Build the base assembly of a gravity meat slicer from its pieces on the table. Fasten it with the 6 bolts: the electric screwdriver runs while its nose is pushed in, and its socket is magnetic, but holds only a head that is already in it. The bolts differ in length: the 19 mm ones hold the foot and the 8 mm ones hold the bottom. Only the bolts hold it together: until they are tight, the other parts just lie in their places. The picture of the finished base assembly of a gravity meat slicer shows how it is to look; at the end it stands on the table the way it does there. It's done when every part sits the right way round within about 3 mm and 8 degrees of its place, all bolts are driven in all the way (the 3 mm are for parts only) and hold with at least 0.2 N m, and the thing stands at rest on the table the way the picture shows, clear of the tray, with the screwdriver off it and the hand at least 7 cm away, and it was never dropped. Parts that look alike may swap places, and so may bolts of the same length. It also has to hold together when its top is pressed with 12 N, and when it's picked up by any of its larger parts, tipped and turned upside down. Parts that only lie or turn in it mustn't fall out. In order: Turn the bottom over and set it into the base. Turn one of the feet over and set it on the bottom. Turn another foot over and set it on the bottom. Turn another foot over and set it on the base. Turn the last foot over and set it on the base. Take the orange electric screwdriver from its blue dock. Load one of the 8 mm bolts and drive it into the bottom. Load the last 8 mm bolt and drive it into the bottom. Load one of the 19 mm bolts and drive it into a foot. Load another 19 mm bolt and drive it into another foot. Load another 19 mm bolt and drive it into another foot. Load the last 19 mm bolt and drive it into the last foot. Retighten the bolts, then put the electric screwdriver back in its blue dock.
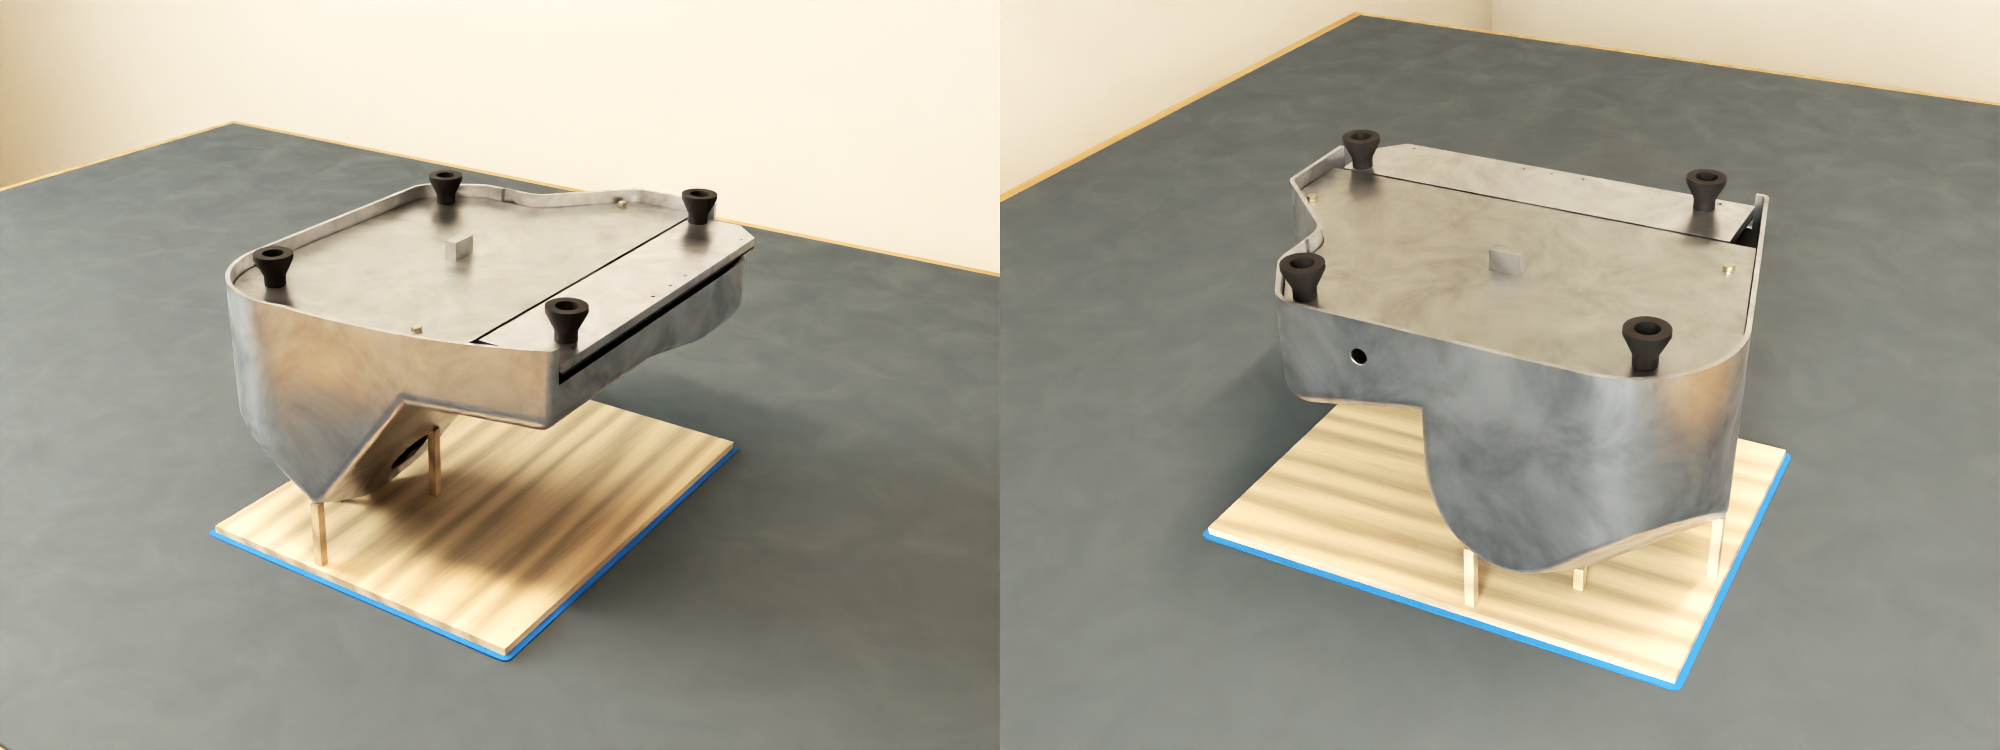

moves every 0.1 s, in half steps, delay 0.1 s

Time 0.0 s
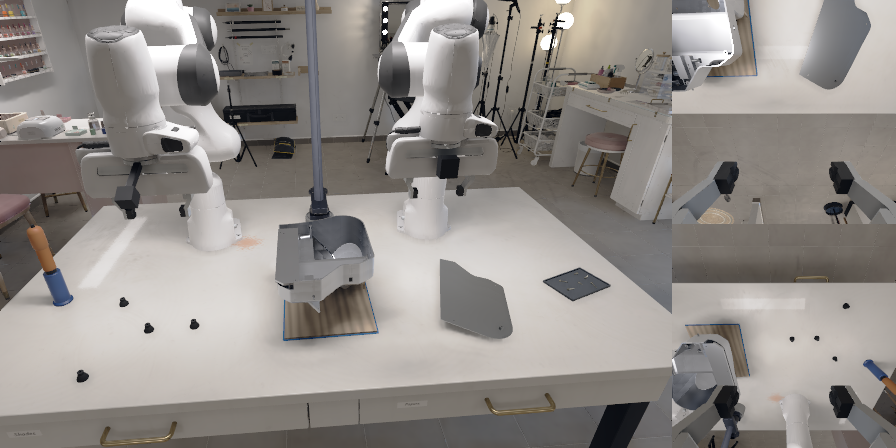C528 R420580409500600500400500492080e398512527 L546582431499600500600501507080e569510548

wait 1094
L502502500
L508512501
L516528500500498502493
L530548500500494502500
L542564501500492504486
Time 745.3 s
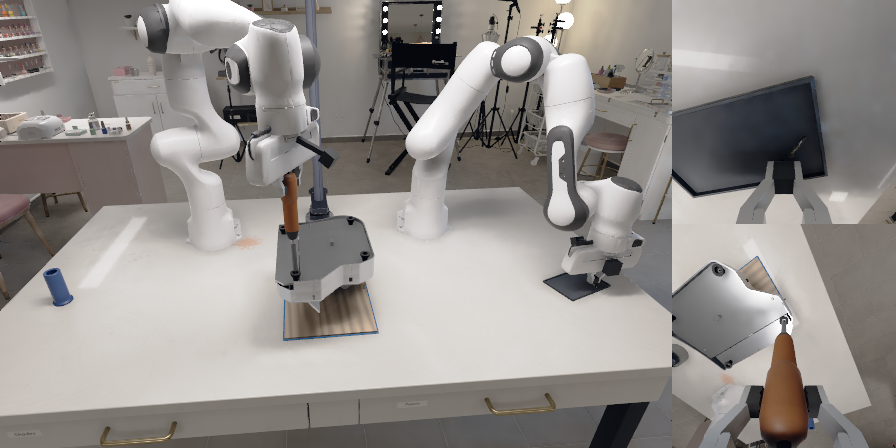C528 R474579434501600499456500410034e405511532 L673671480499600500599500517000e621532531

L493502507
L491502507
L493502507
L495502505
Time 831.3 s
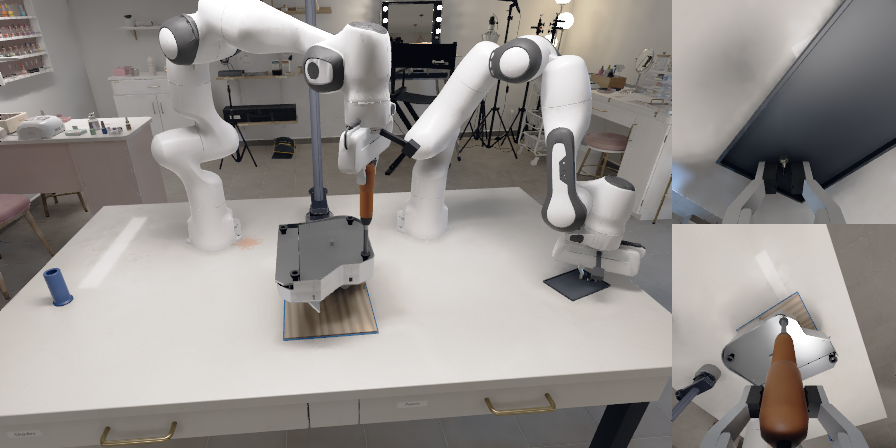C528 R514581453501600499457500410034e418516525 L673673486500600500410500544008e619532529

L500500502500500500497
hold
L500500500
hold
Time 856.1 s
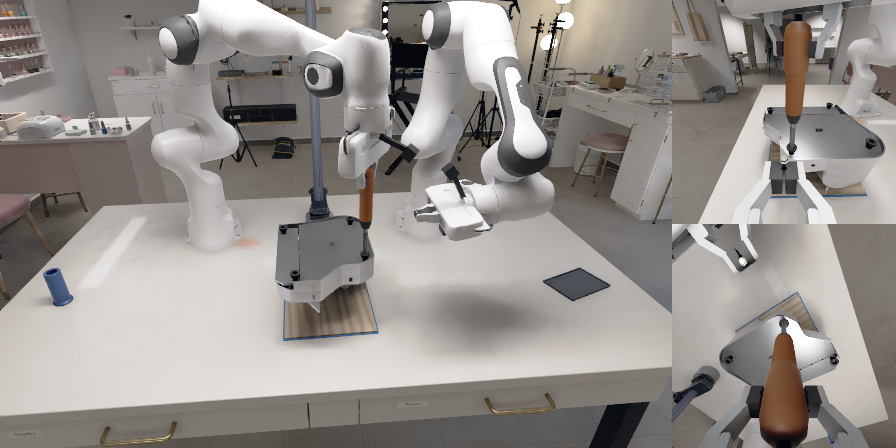C528 R513583453501600499457500410034e418516525 L540602450401511492492500600002e581512539

hold
hold
hold
hold
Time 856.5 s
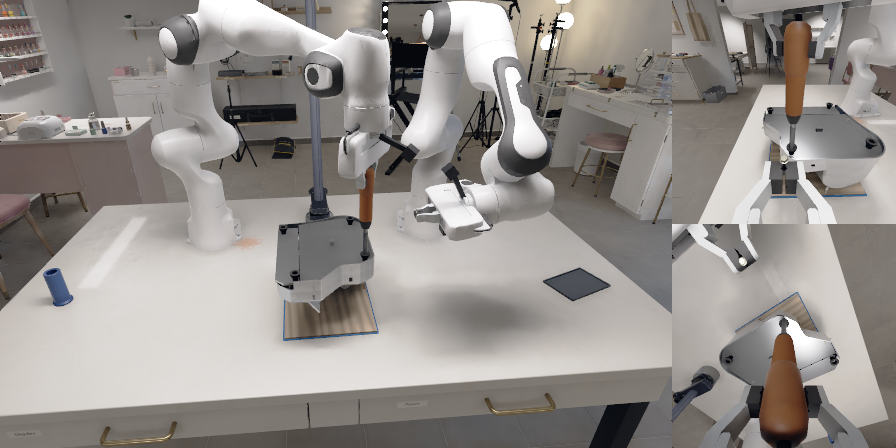C528 R513583453501600499457500410034e418516525 L540602450401511492492500600002e581512539

hold
hold
hold
hold
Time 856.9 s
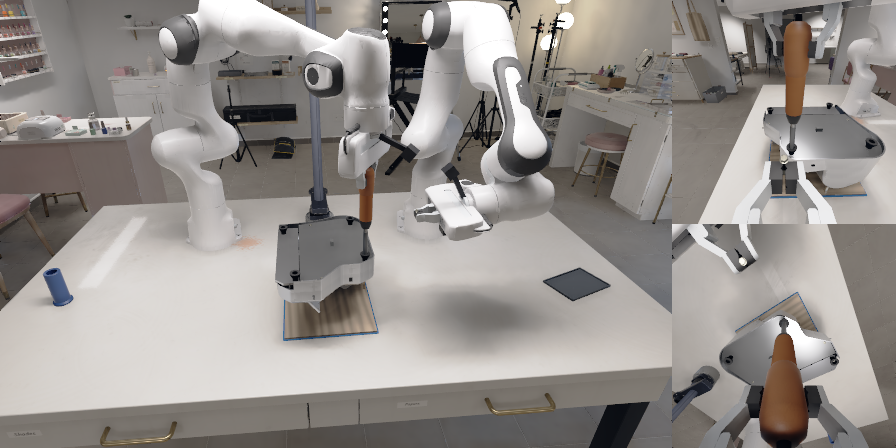C528 R513583453501600499457500410034e418516525 L540602450401511492492500600002e581512539

hold
hold
hold
hold
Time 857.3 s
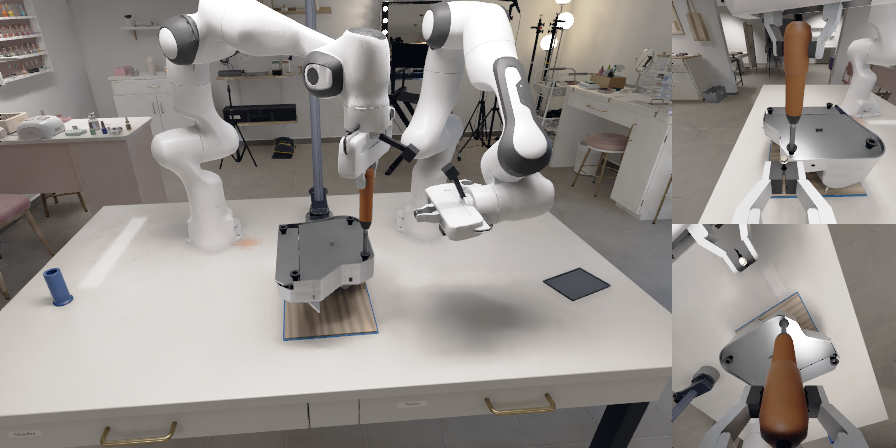C528 R513583453501600499457500410034e418516525 L540602450401511492492500600002e581512539

hold
hold
hold
hold
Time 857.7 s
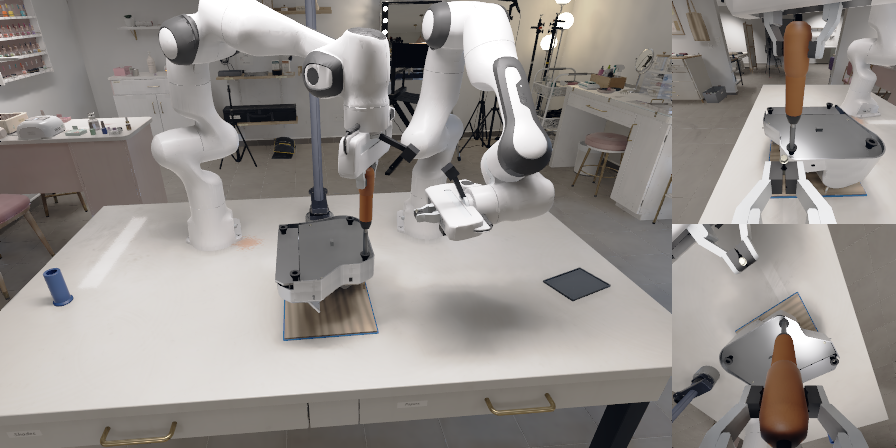C528 R513583453501600499457500410034e418516525 L540602450401511492492500600002e581512539

hold
hold
hold
hold
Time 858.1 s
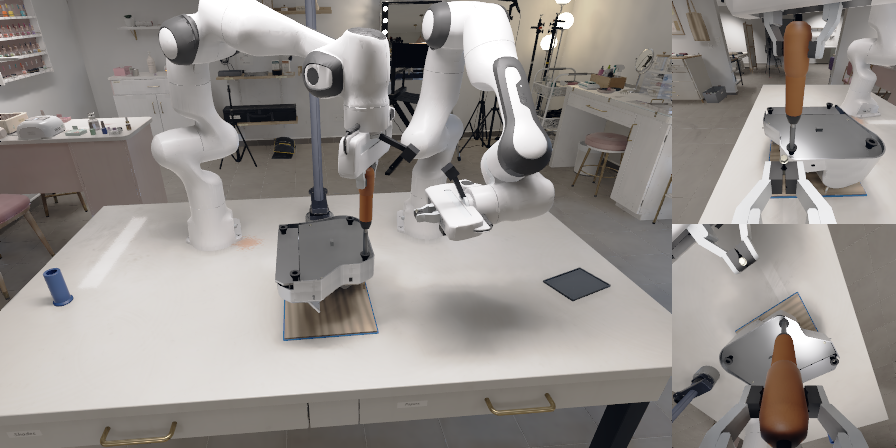C528 R513583453501600499457500410034e418516525 L540602450401511492492500600002e581512539

hold
hold
hold
hold
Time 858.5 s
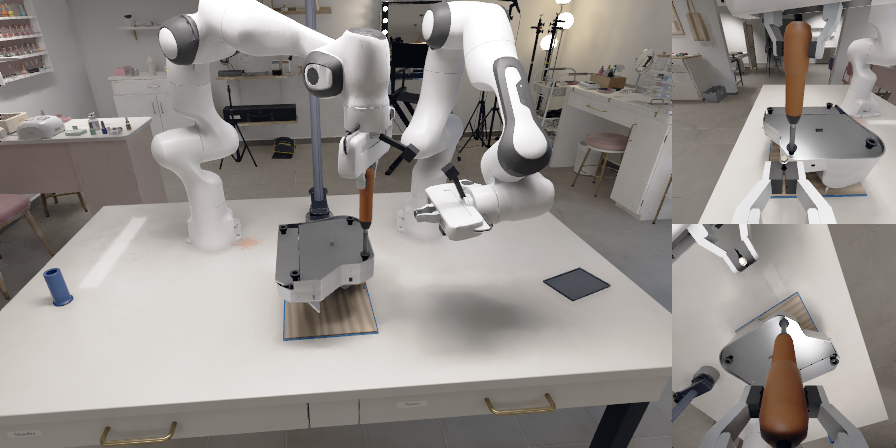C528 R513583453501600499457500410034e418516525 L540602450401511492492500600002e581512539

hold
hold
hold
hold
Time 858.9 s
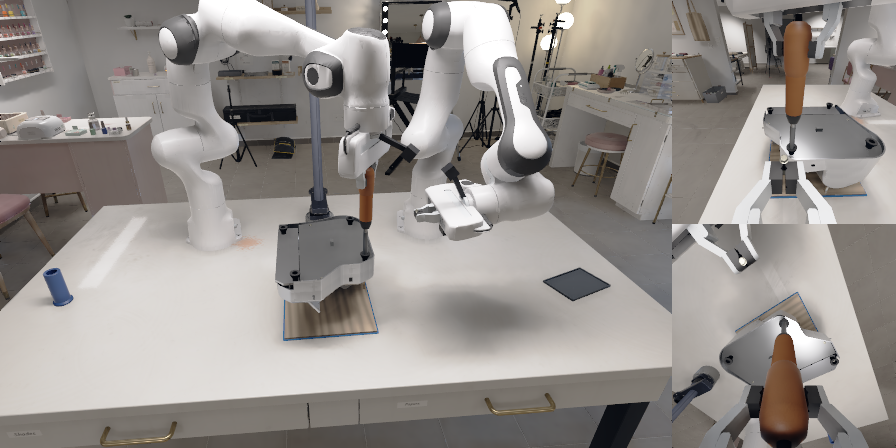C528 R513583453501600499457500410034e418516525 L540602450401511492492500600002e581512539

hold
hold
hold
hold
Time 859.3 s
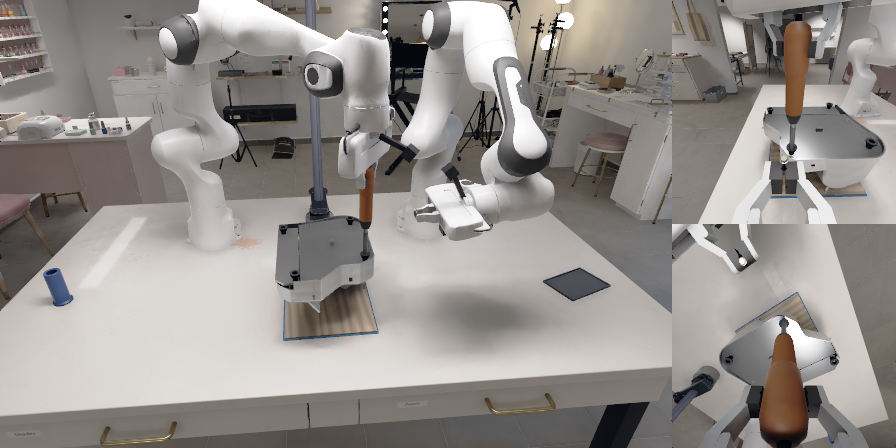C528 R513583453501600499457500410034e418516525 L540602450401511492492500600002e581512539

hold
hold
hold
hold
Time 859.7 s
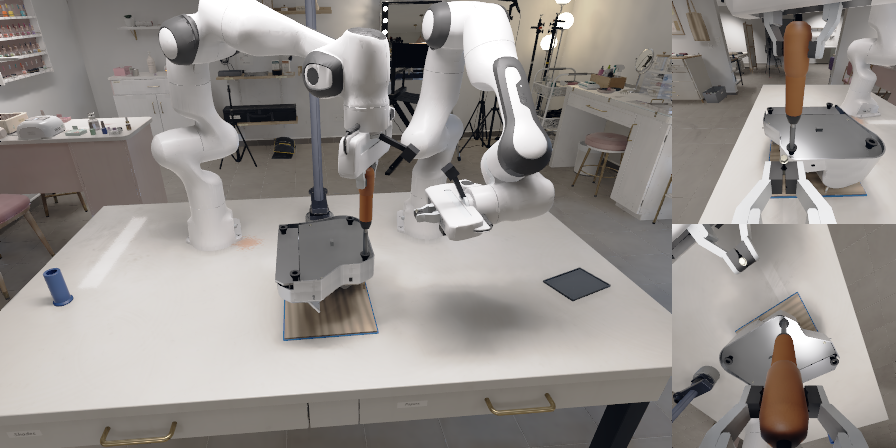C528 R513583453501600499457500410034e418516525 L540602450401511492492500600002e581512539

hold
hold
hold
hold
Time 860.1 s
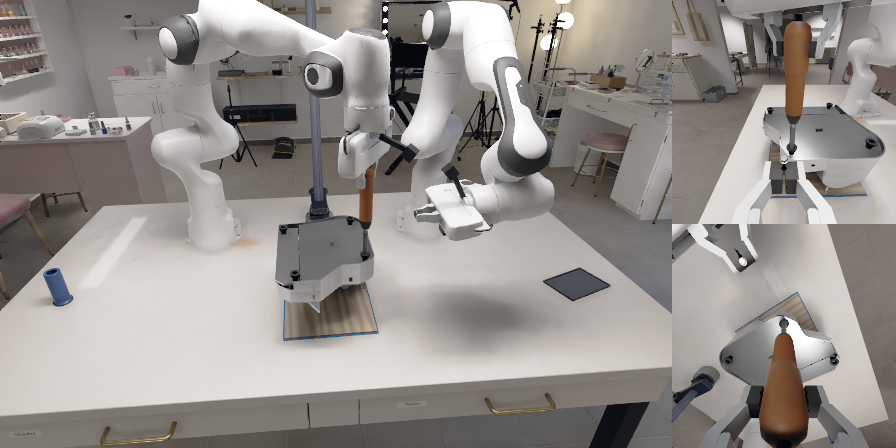C528 R513583453501600499457500410034e418516525 L540602450401511492492500600002e581512539

hold
hold
hold
hold
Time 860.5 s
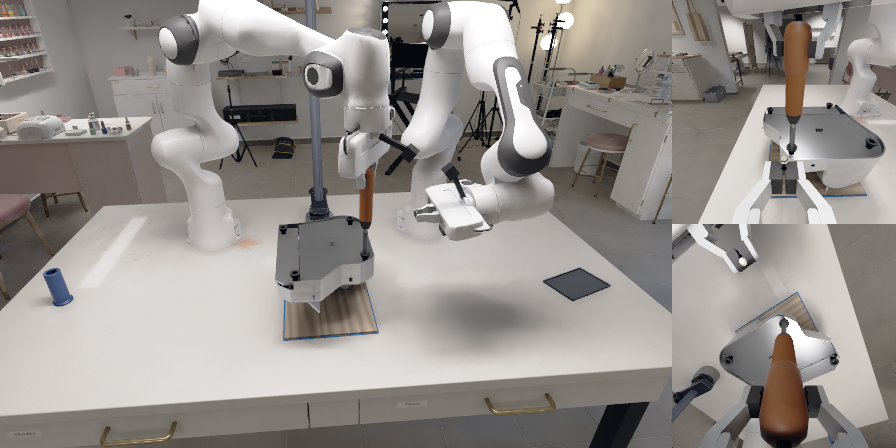C528 R513583453501600499457500410034e418516525 L540602450401511492492500600002e581512539

hold
hold
hold
hold
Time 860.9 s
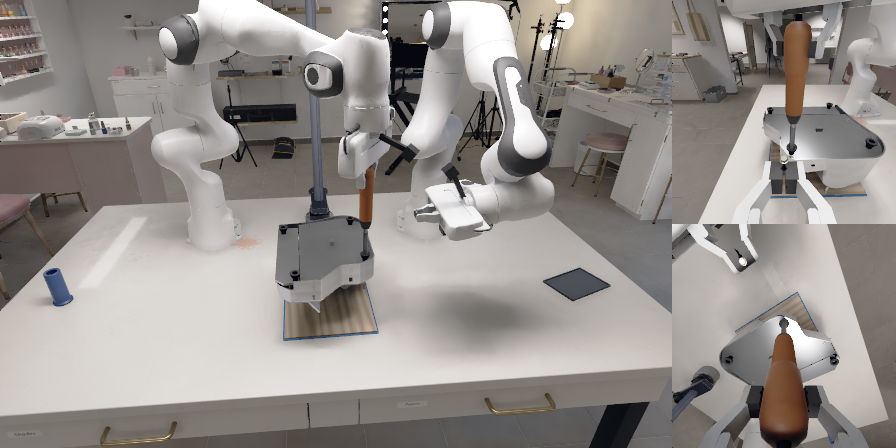C528 R513583453501600499457500410034e418516525 L540602450401511492492500600002e581512539

hold
hold
hold
hold
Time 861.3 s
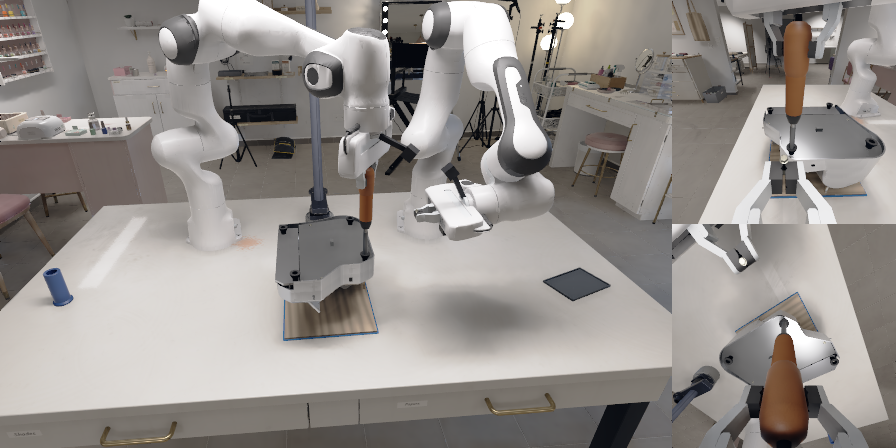C528 R513583453501600499457500410034e418516525 L540602450401511492492500600002e581512539

hold
hold
hold
hold
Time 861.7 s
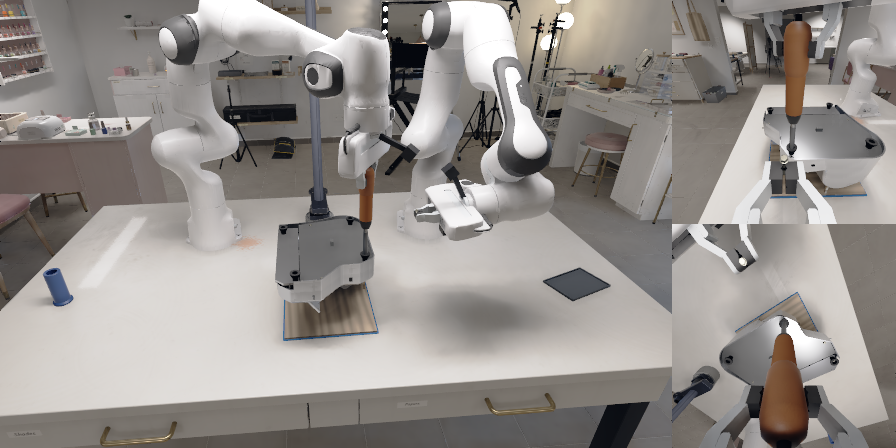C528 R513583453501600499457500410034e418516525 L540602450401511492492500600002e581512539

hold
hold
hold
hold
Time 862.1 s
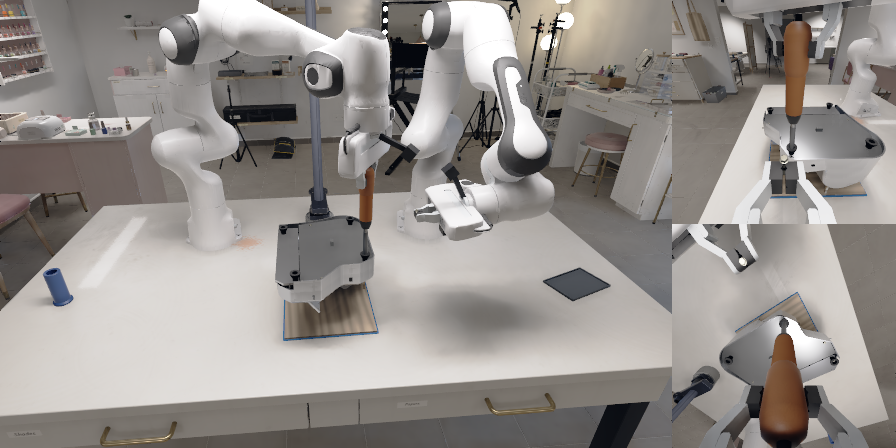C528 R513583453501600499457500410034e418516525 L540602450401511492492500600002e581512539

hold
hold
hold
hold
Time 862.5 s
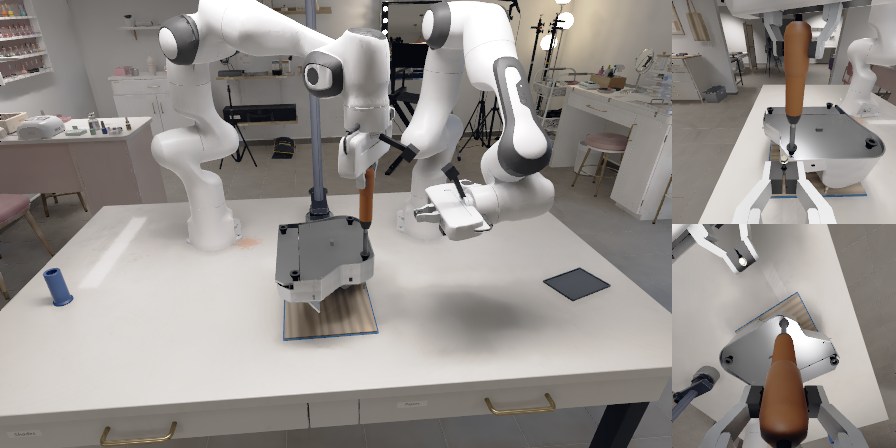C528 R513583453501600499457500410034e418516525 L540602450401511492492500600002e581512539

hold
hold
hold
hold
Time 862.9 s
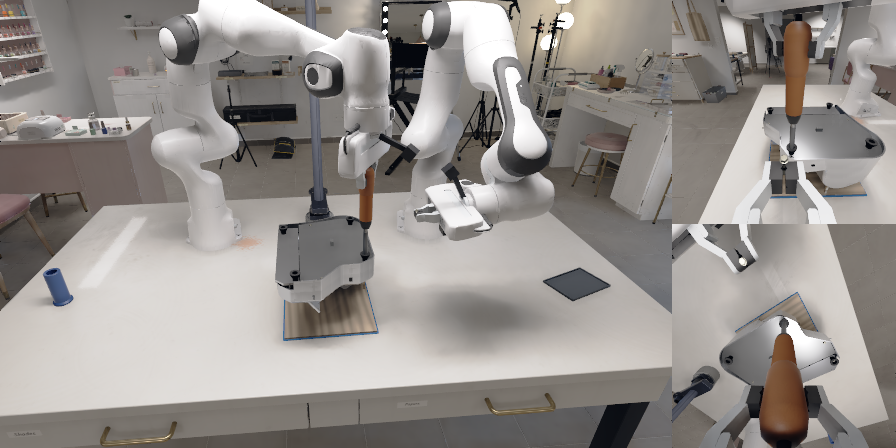C528 R513583453501600499457500410034e418516525 L540602450401511492492500600002e581512539

hold
hold
hold
hold
